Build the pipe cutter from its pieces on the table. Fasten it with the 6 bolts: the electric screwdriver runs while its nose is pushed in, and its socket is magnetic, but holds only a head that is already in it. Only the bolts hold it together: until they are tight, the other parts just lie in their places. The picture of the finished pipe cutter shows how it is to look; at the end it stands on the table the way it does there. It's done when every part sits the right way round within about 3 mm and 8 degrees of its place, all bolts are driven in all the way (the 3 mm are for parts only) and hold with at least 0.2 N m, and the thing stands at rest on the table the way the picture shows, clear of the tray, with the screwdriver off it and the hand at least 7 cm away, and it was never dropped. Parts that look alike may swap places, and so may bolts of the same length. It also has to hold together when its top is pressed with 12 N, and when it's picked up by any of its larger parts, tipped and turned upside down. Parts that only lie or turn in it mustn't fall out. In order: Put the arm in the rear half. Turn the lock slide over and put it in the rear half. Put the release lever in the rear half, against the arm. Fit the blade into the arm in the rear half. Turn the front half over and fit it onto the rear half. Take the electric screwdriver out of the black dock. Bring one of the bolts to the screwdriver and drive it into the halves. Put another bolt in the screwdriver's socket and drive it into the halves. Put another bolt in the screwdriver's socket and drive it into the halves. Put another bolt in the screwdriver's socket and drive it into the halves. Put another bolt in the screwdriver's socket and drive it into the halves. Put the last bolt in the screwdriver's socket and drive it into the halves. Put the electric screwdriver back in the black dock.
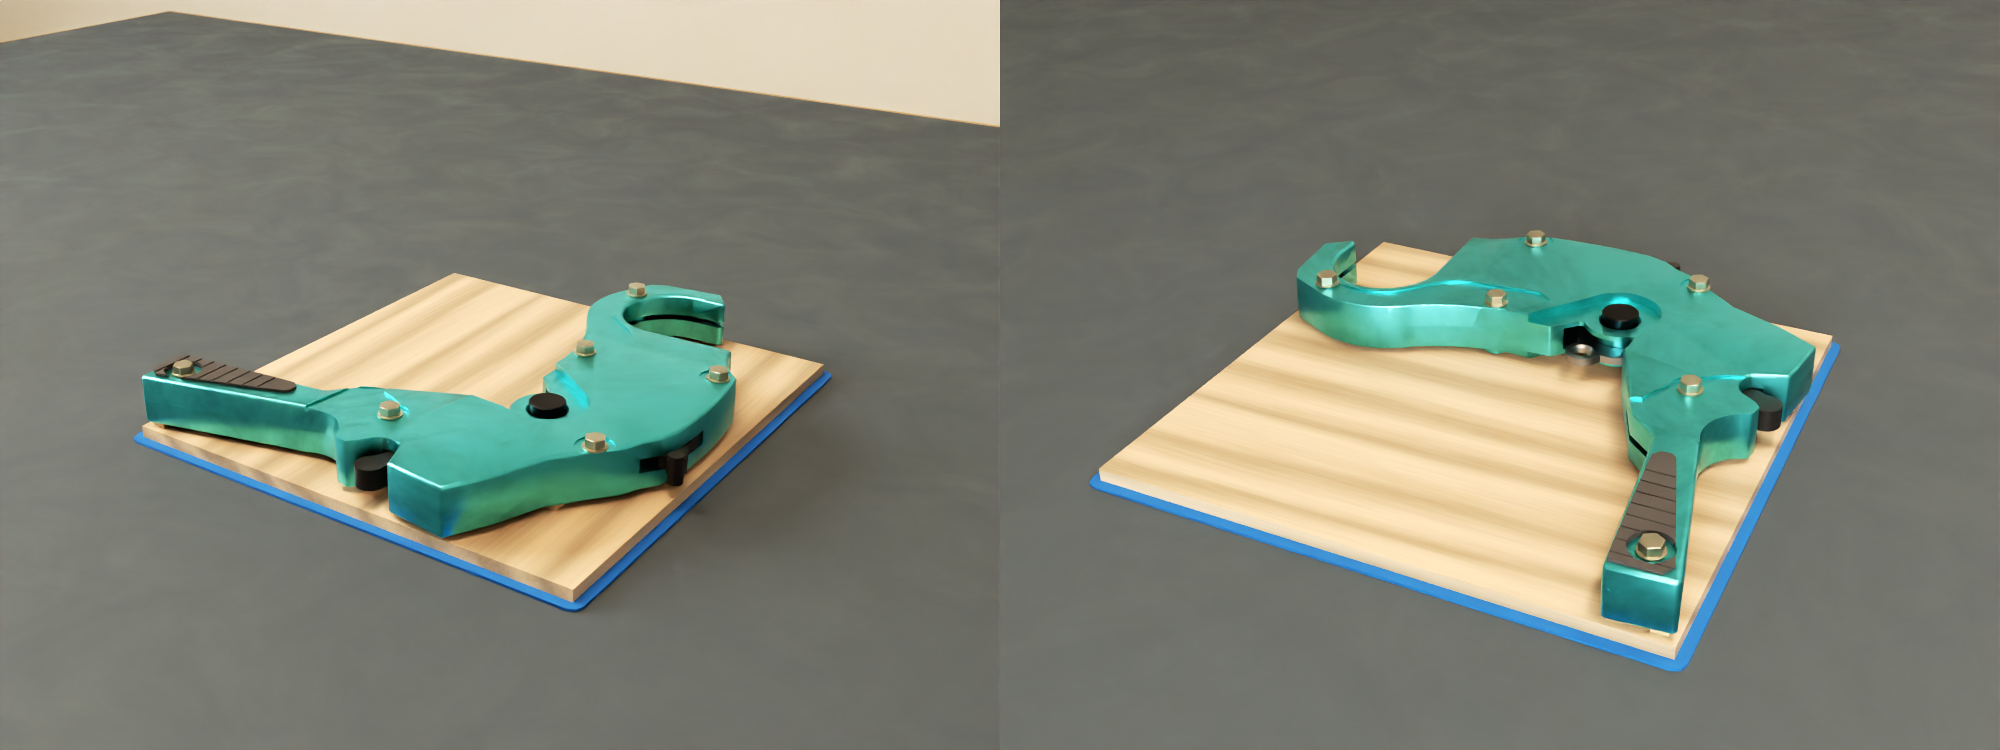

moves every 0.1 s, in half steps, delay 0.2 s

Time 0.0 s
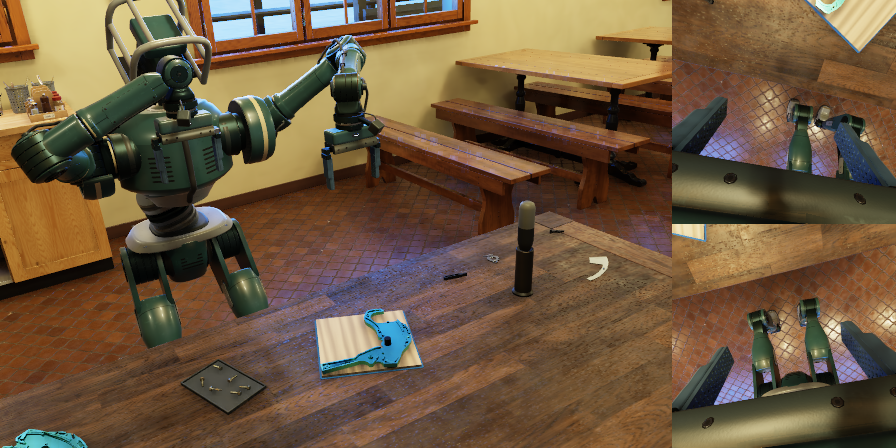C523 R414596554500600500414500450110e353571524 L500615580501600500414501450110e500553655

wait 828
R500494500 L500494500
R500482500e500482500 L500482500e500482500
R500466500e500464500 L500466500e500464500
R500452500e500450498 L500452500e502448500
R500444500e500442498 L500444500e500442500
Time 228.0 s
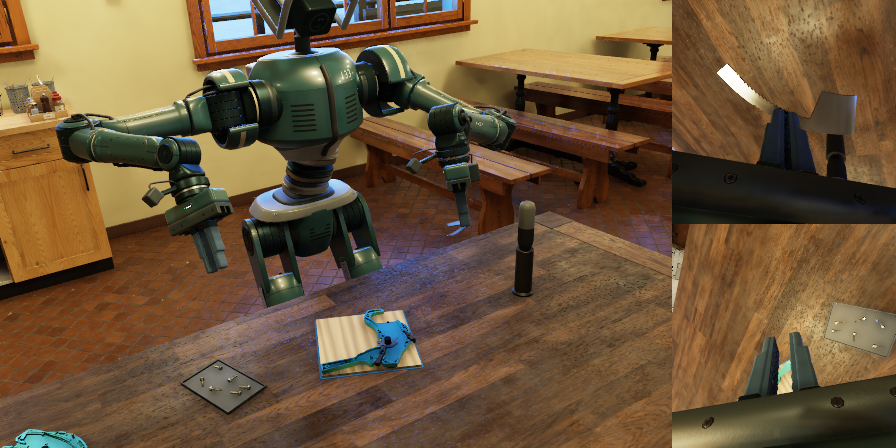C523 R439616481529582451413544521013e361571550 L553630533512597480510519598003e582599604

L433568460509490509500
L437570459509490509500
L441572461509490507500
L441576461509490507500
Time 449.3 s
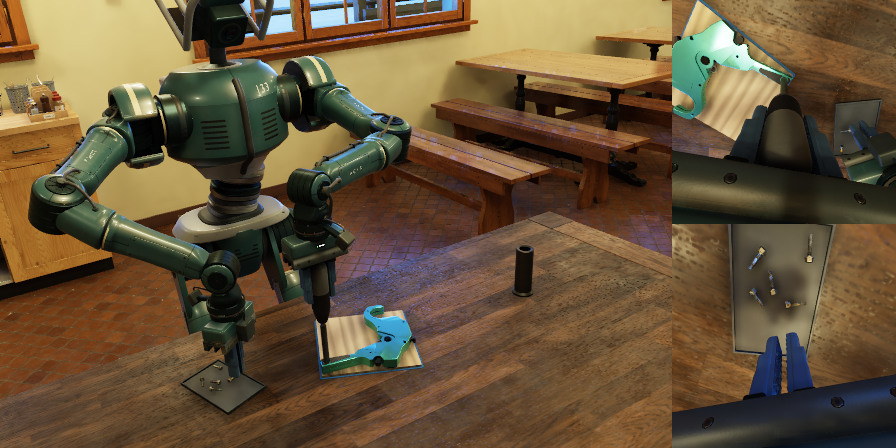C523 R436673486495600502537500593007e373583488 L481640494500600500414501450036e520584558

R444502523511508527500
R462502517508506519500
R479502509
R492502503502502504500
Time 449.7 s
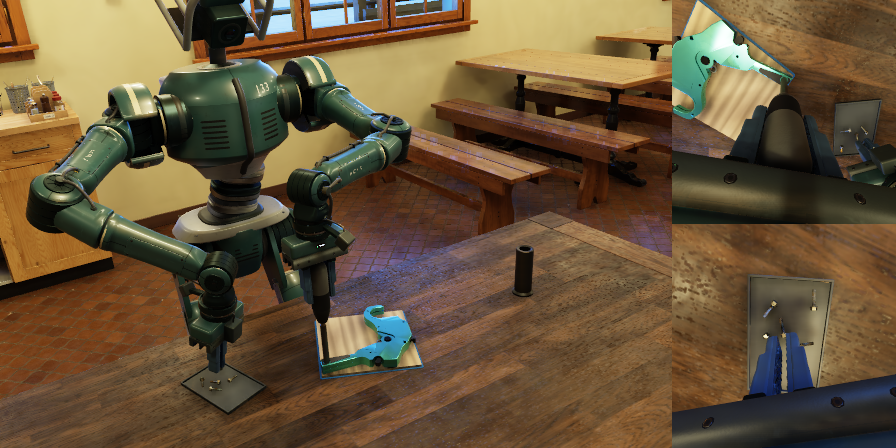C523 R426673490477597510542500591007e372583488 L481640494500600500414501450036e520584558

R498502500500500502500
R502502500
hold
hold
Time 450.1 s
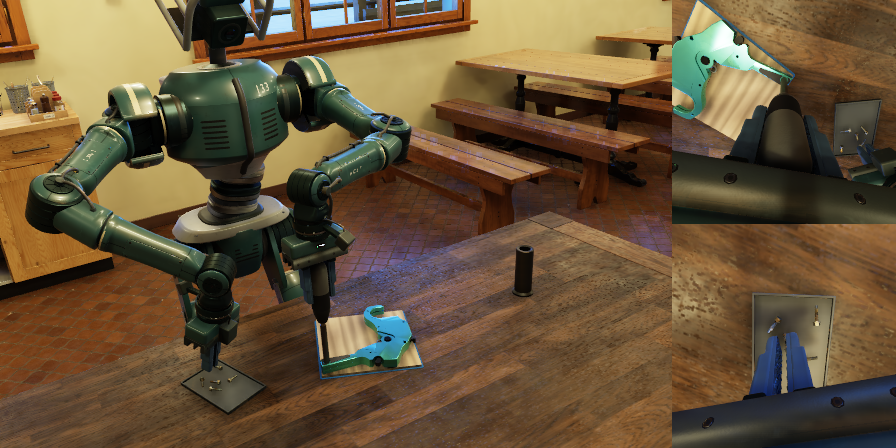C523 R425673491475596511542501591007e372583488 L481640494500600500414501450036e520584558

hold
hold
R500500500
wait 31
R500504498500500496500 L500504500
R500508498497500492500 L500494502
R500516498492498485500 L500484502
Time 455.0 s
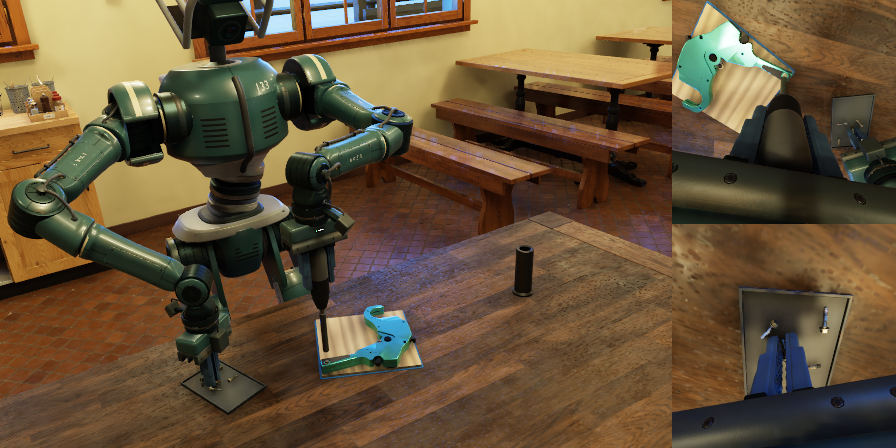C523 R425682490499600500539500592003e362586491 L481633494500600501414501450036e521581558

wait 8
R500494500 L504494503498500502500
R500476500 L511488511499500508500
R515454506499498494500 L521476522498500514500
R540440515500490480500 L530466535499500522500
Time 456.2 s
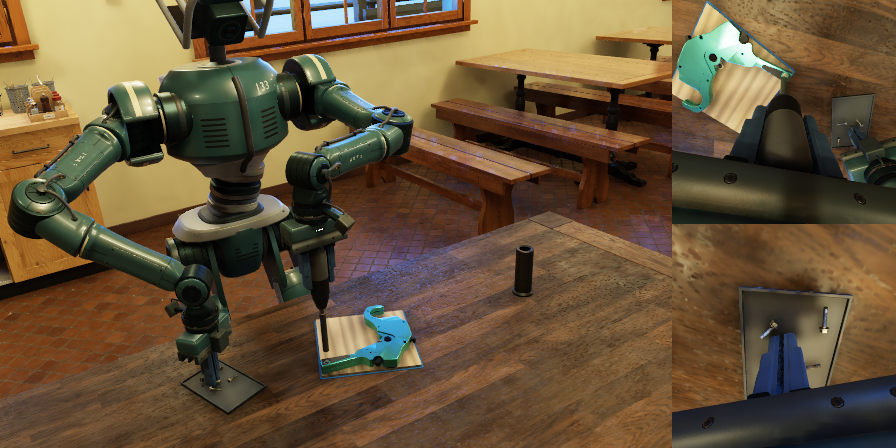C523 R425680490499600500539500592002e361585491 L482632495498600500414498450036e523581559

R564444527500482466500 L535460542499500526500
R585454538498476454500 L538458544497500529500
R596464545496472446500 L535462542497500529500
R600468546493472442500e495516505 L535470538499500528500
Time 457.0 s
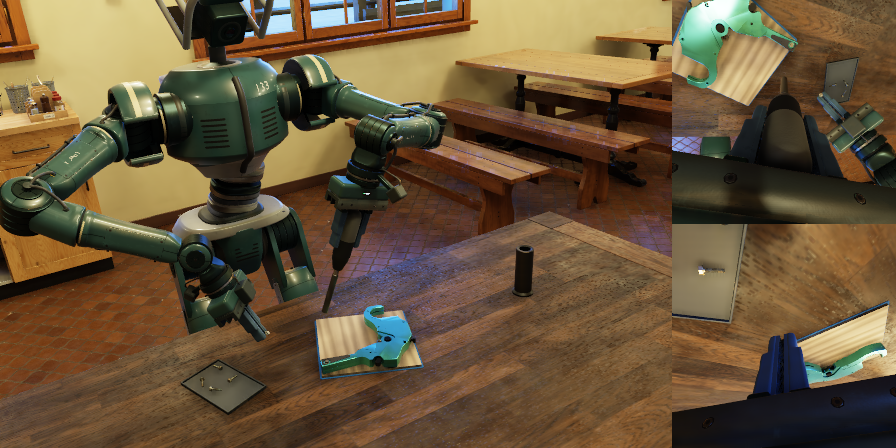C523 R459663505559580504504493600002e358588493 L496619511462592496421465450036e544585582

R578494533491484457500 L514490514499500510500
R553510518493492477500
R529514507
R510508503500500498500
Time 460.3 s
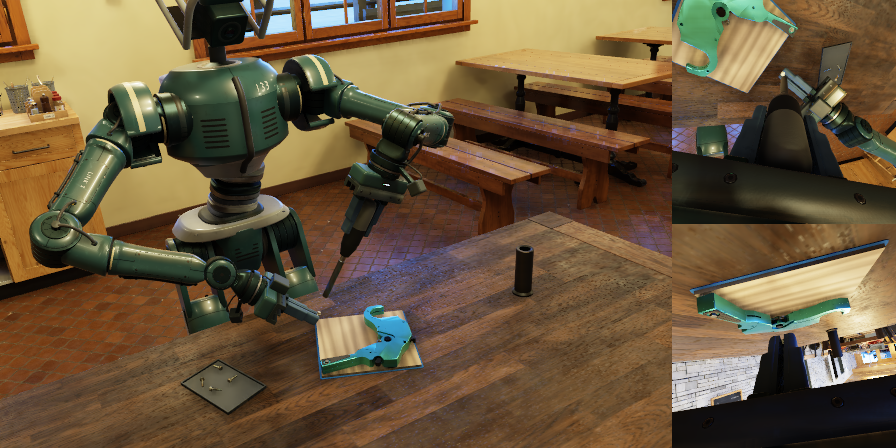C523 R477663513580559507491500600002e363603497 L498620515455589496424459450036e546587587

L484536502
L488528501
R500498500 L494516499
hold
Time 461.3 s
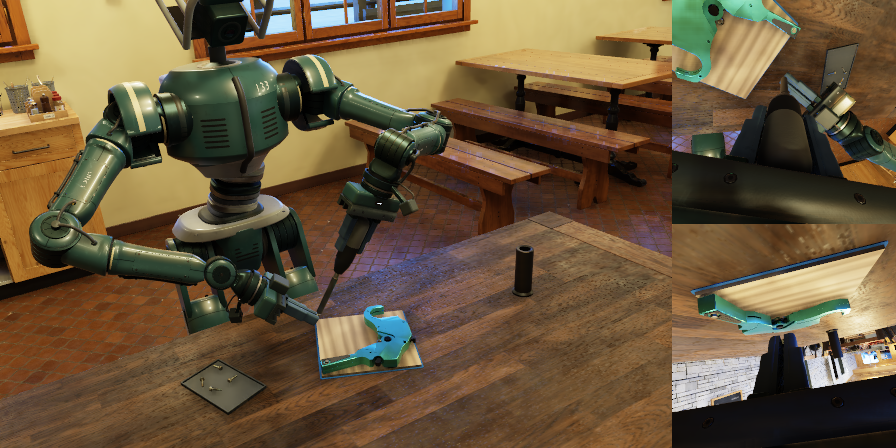C523 R476663513580559507491500600002e363603497 L495626515455589495424459450036e545590587

L498502502
L498506502
L496510502
L494512501
L494512501
L494510501
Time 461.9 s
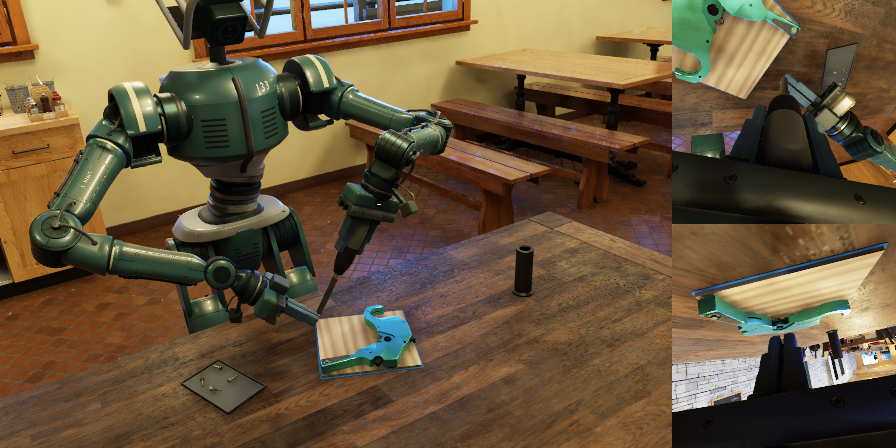C523 R476664513580560507491500600002e363603497 L495627515454589495424458450036e545591587

hold
L498504500
L500498502
L502496502
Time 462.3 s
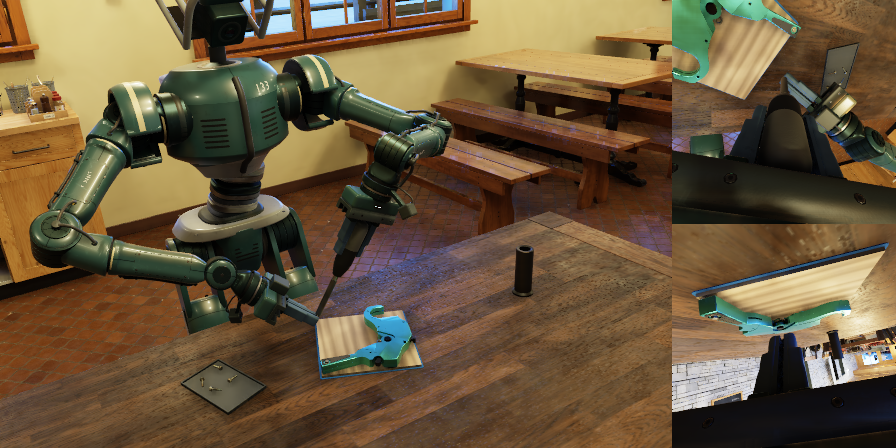C523 R476664512580560507491500600002e364603497 L494628515454589495424458450036e545591587

L502496502
hold
hold
hold
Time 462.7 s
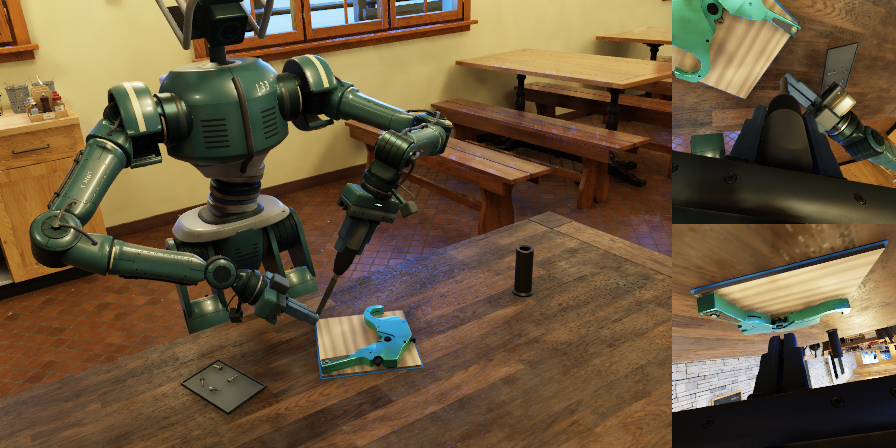C523 R477663513580559507491500600002e364603497 L495627515454589495424458450036e545591587

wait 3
L500496500
L504492502
L504490502
hold
hold
R496504498
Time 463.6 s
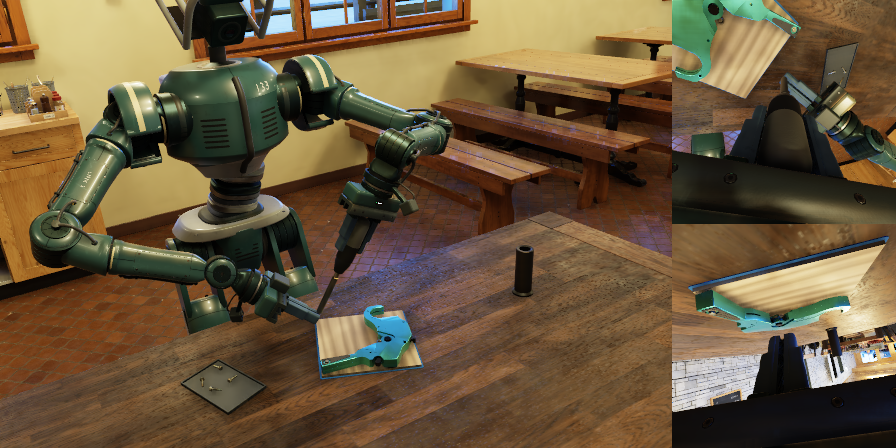C523 R477663513581558507491500600002e364603497 L495626515454589495424458450036e545591587

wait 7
R498506500500500500514
R498506500500500500506
hold
hold
R492494499 L502494500
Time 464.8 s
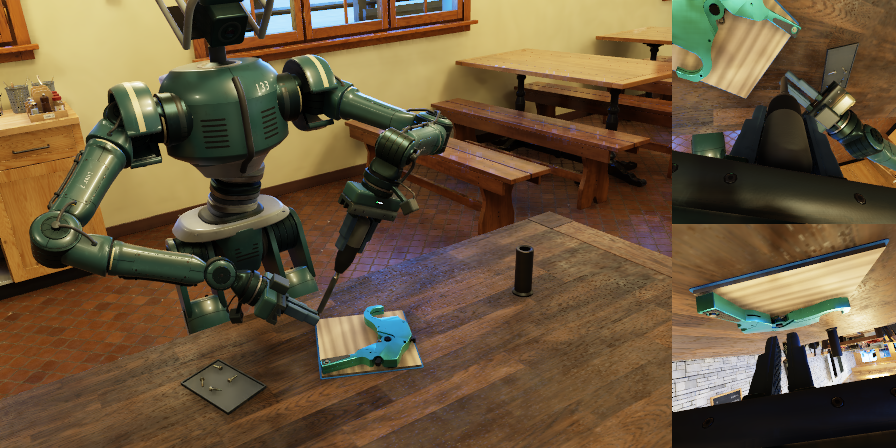C523 R477663513581558507491500600007e363604497 L495626515455589496424459450036e545590587

R476484499 L504488500
R453482496503506510500 L511480505500500498500
R428488489511514527500 L516476514501500494500
R412498484517522540500 L518480530502500484500
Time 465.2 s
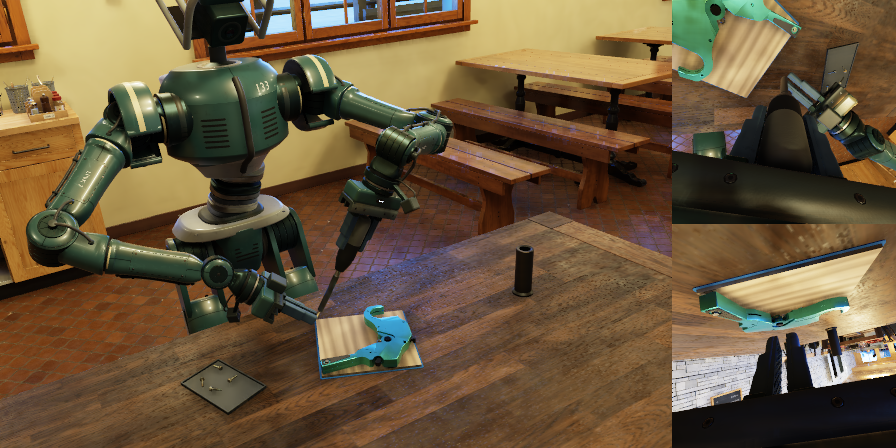C523 R473661512581559507491500600007e359601497 L496625515455589496424459450036e546589587

R405506483520528550500 L516492548503500473500
R404512485521534556500 L513502561502500468500
R404514487519536556500 L514508565504500465500
R402518486515536557500 L514512563504500465500
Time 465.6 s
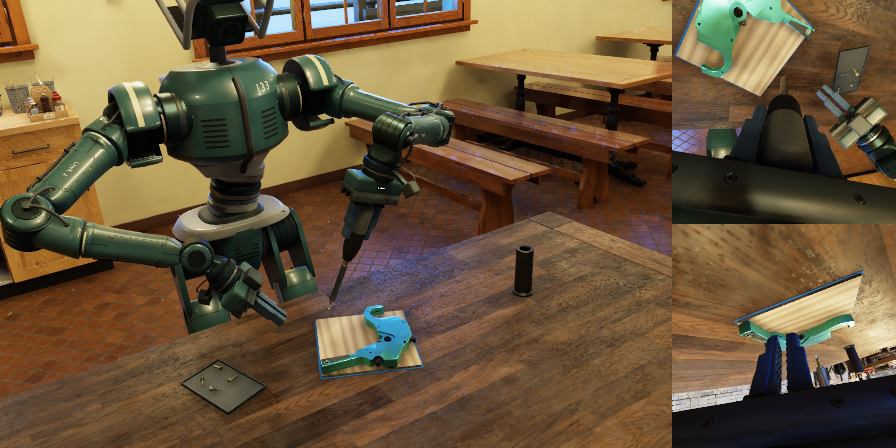C523 R455661509560580503510489599007e351591496 L499622523468595497419471450036e549585591

R403522481511538555500 L513516559504500467500e510482517
R407528481509540555500 L510520551503500471500
R413530484506538552500 L506524534502500480500
R430532490505530542500e519502492 L502526518503502490500
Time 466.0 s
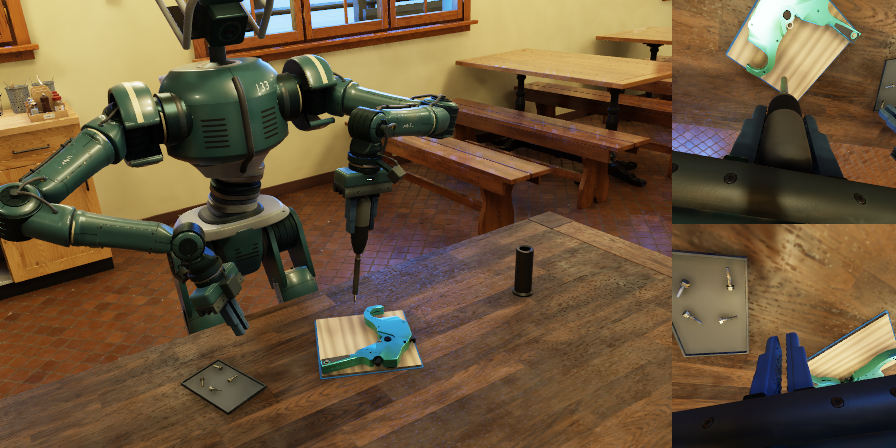C523 R432666505520598500545491589007e351588496 L502626537495600499414496449036e551582595

R459534493503518526500 L501522508
R484530498 L500514502500500500500
hold
hold
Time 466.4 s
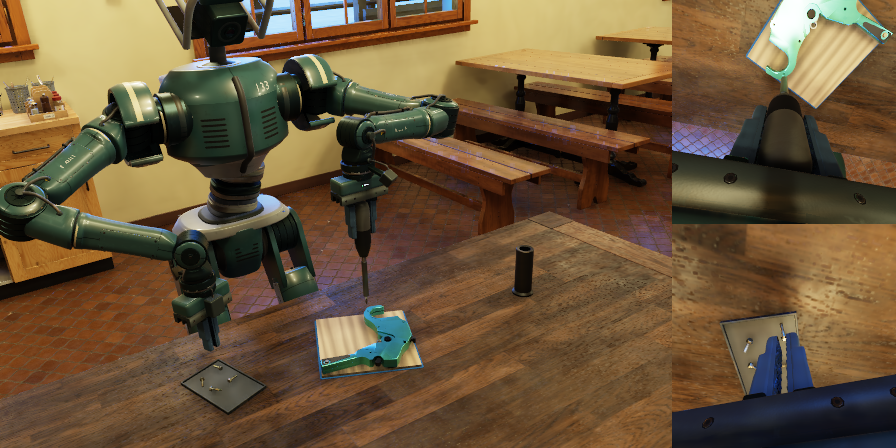C523 R423672503500600500558500581007e353589495 L503631539500600501414500450036e551584596

hold
hold
hold
hold
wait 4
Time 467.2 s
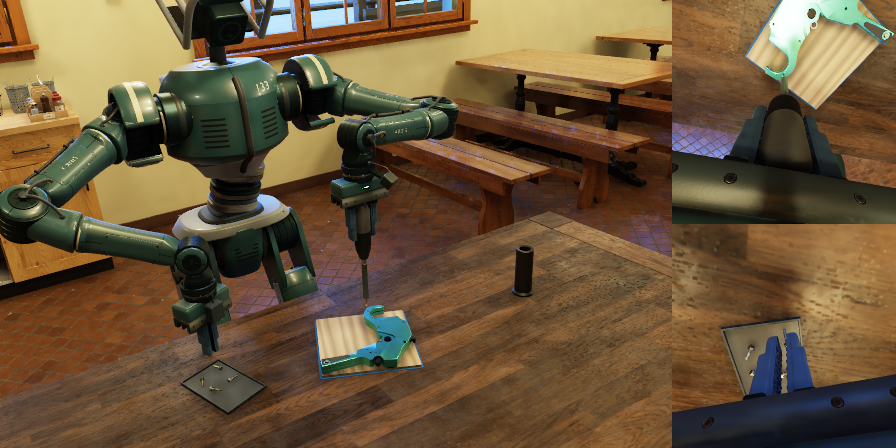C523 R423673503500600500558500581007e353589495 L503631539500600500414500449036e551584596

hold
hold
hold
hold
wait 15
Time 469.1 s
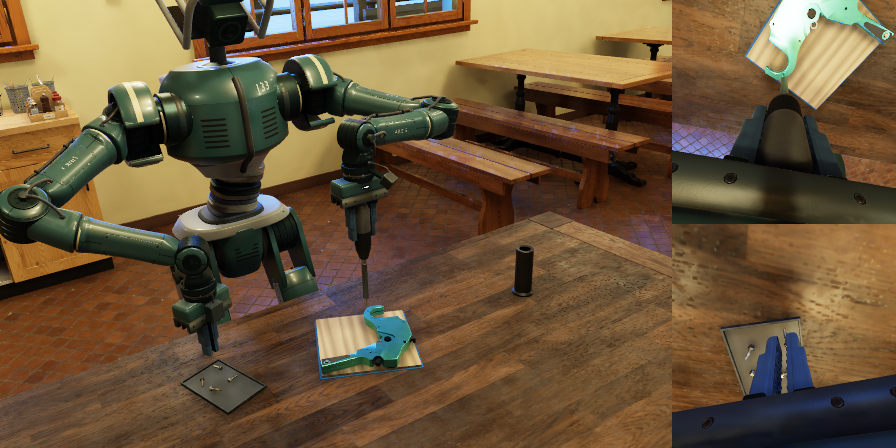C523 R423673503500600500558500581007e353589495 L503631539500600500414500449036e551584596

hold
hold
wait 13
L500502500
L504512500
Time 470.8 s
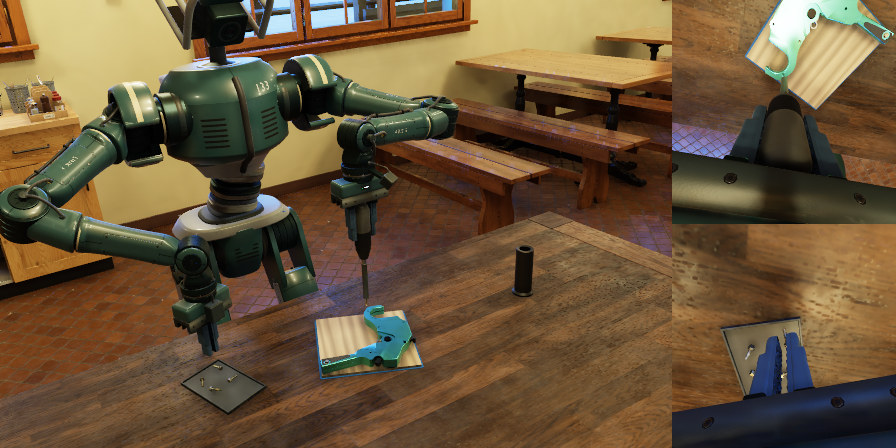C523 R423673503500600500558500581007e353589495 L503631539500600500414500449036e551584596

L506518501
L504518502
L500510500
hold
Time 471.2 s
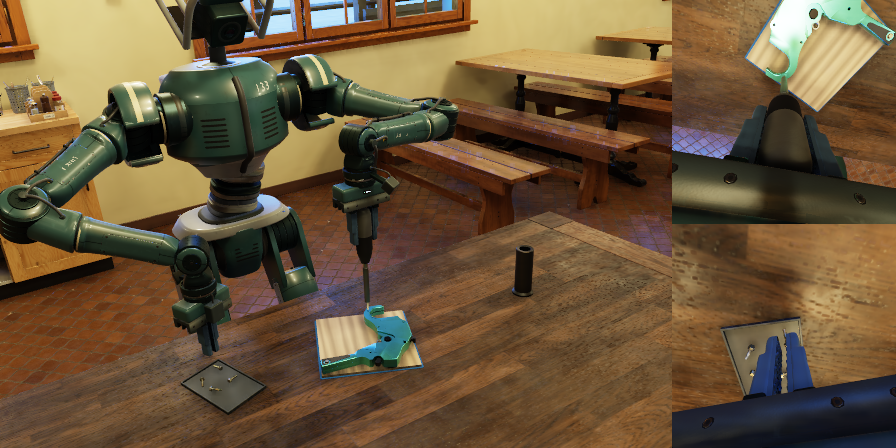C523 R423673503500600500558500581007e353589495 L503634540500600500414500450036e551586597

hold
L500502500500500500500
hold
hold
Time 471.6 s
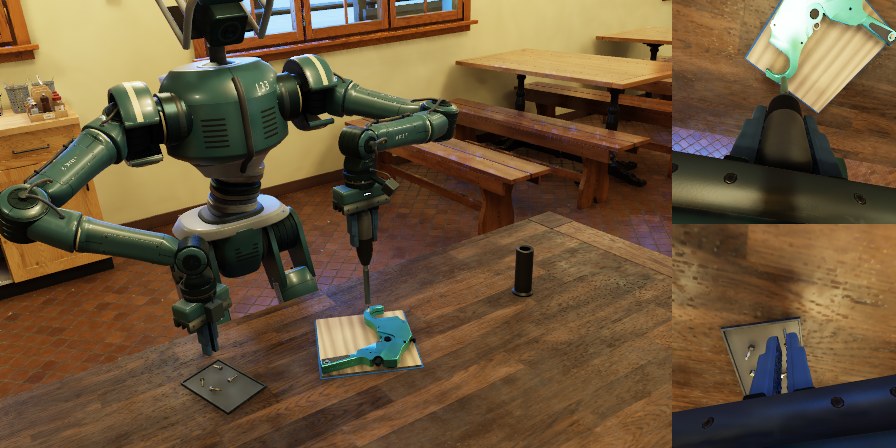C523 R423673503500600500558500581007e353589495 L503635539500600500414500449036e551586597

hold
L498502500
L498500502
L496500502
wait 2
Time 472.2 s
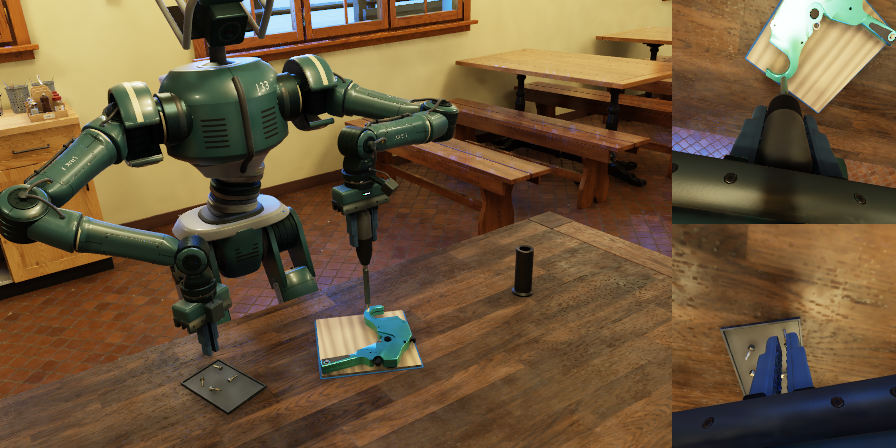C523 R423673503500600500558500581007e353589495 L503635540500600500414500449036e551586597

L498500500
hold
hold
L502502500
L504500500
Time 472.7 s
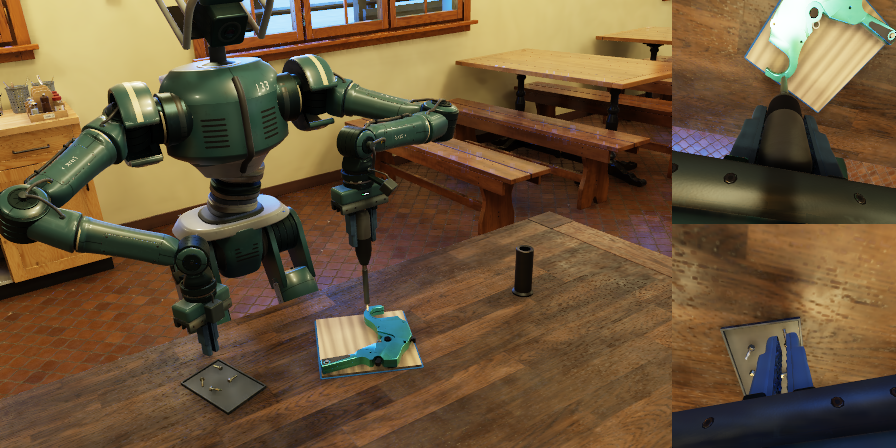C523 R423673503500600500558500581007e353589495 L503635540500600500414500450036e551586597

hold
hold
L500498500
hold
hold
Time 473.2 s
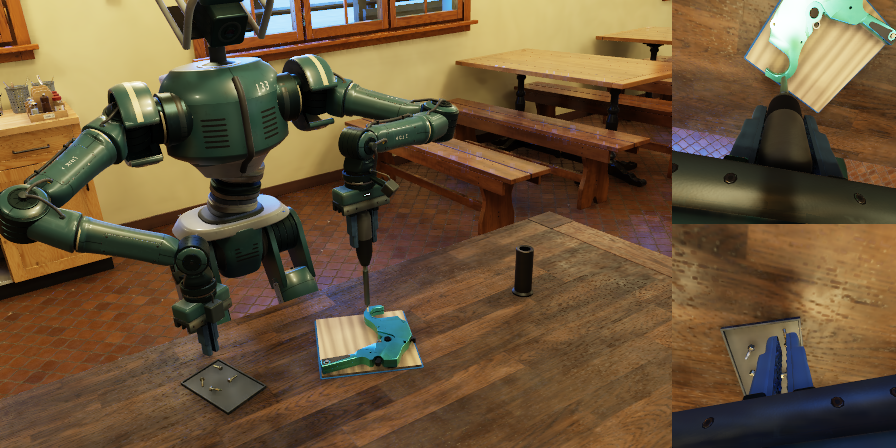C523 R423673503500600500558500581007e353589495 L503635540500600500414500450036e551586597

L500500500
L500506500
L500512500
L500512500
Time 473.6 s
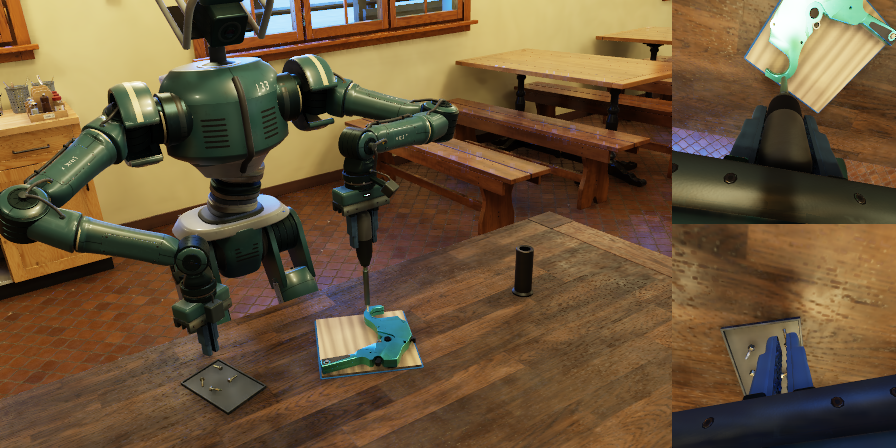C523 R423673503500600500558500581007e353589495 L503636540500600500414500449036e551587597

L500510500
L498510500
L498512500
hold
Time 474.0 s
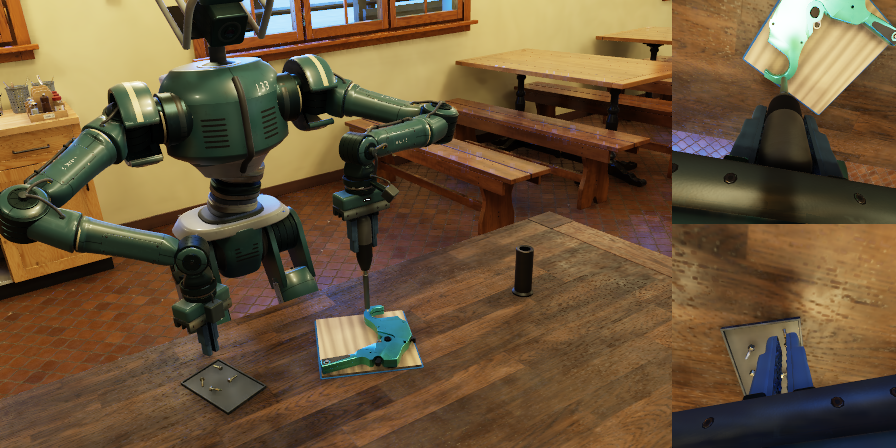C523 R423673503500600500558500581007e353589495 L503638539500600500414500449036e551588597

hold
L502508502
hold
hold
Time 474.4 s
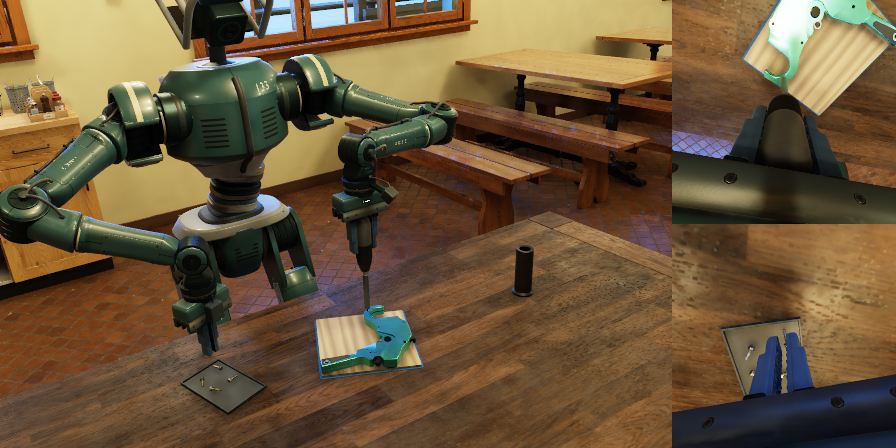C523 R423673503500600500558500581007e353589495 L503638539500600500414500450036e551588597

hold
L500508502
hold
hold
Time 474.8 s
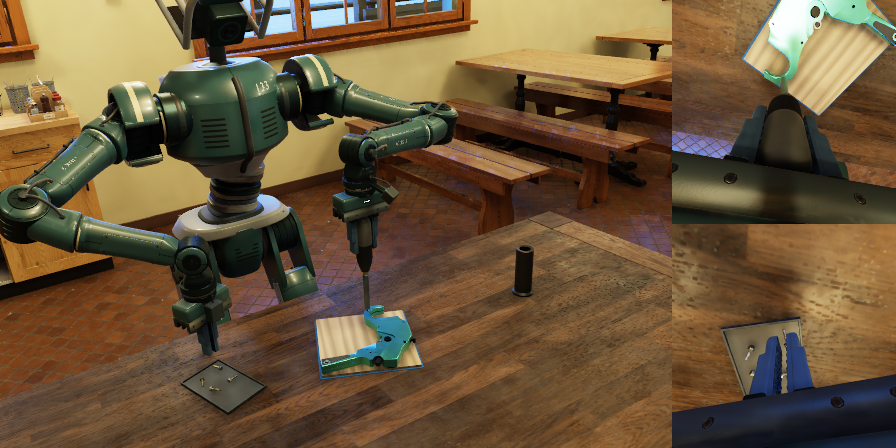C523 R423673503500600500558500581007e353589495 L503639539500600500414500449036e551588597

L500508500
hold
hold
L502508500
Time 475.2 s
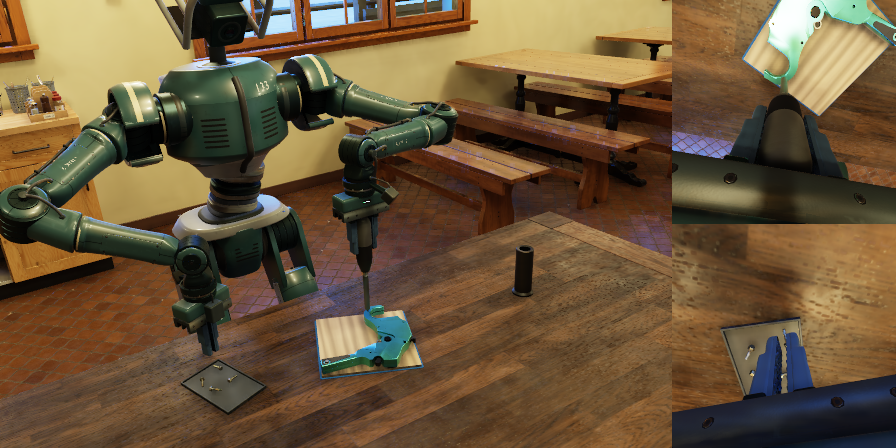C523 R423673503500600500558500581007e353589495 L503639539500600500414500449036e550588597

hold
hold
L500508502
hold
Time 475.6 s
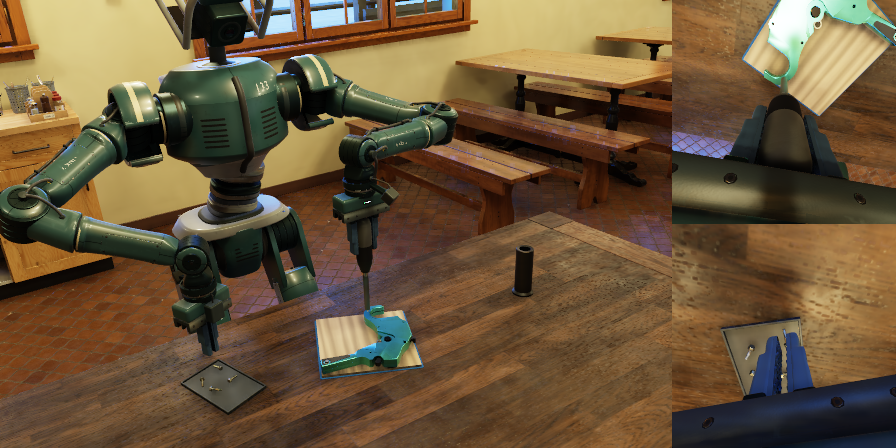C523 R423673503500600500558500581007e353589495 L503639539500600501414500450036e550588597

hold
L500510500
hold
hold
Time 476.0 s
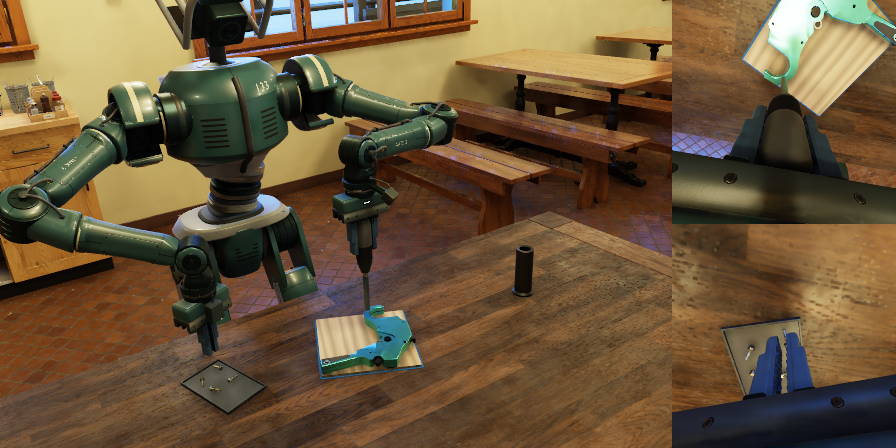C523 R423673503500600500558500581007e353589495 L503639539500600500414500449036e550588597

hold
hold
hold
L500508500
